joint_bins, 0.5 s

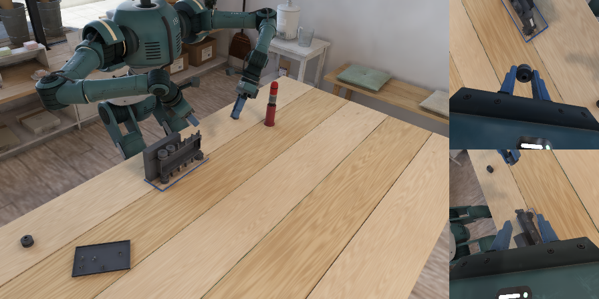R joints 82 61 -76 107 -65 73 -31, 439 -173 215, -1 59 -81, 96 -22 -17, 50. L joints 97 35 -103 99 -68 52 -80, 468 27 157, 0 -52 -85, -71 60 -37, 29. Torso joints 341. Base. Camera 1177 -890 850, -51 62 -60, 75 66 4

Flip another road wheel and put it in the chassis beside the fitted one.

86 120 148 124 208 61 126 117 64 175 197 145 206 96 40 46 129 128 128 128
